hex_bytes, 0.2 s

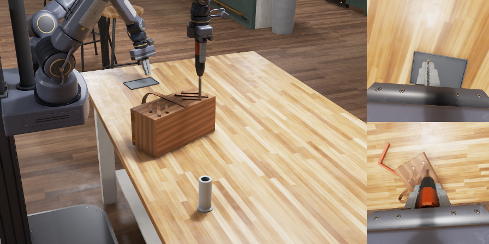R 56 595 1752, 0 100 0, 33 0 -94, 32. L -174 854 2298, 22 96 -17, -82 9 -57, 2. Base. Camera 1673, 0 44 90, 100 1 0

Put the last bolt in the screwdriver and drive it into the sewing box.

800800800800800800FE6A1091877C894A54751FFF800800800
